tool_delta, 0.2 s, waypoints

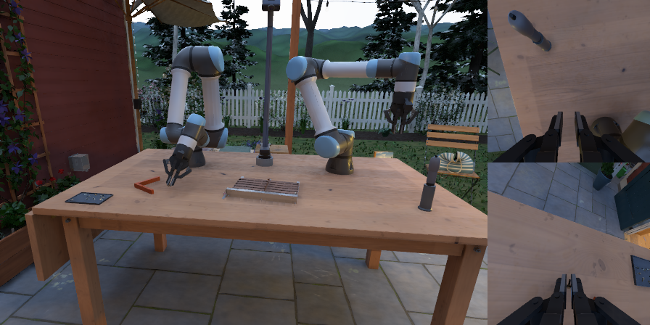R -293 391 1056, -33 82 -47, -92 -38 -1, 6. L 659 180 1158, 1 100 1, -97 0 24, 18. Camera 470, 0 28 96, 100 -1 0

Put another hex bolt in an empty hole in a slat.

R511406462509491473494 L500500500500500500500
